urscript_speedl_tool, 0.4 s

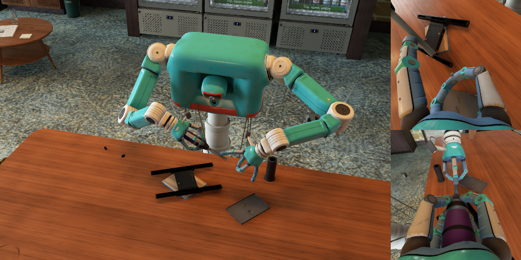R 30 957 1248, 84 48 -25, -53 67 -52, 23, tips 0 -16 122, 18 0 122, 0 20 122, -18 0 122. L 175 1045 1206, -62 77 17, 26 -1 97, 0, tips 0 5 111, 84 0 117, 0 -6 111, -84 0 117. Base. Camera 1156, 0 58 81, 100 -1 0

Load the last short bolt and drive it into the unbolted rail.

speedl(in_tool([0.003, -0.001, 0.082, 0.00, 0.01, -0.07]), a=5) # right
rq_move(240) # right
set_thumb([0.000, 0.000, 0.000]) # right
set_index([0.000, 0.000, 0.000]) # right
set_middle([0.000, 0.000, 0.000]) # right
set_ring([0.000, 0.000, 0.000]) # right
speedl(in_tool([0.000, 0.000, 0.000, 0.00, 0.00, 0.00]), a=5) # left
rq_move(255) # left
set_thumb([0.000, 0.000, 0.000]) # left
set_index([0.000, 0.000, 0.000]) # left
set_middle([0.000, 0.000, 0.000]) # left
set_ring([0.000, 0.000, 0.000]) # left
set_base([0.000, 0.000, 0.000])
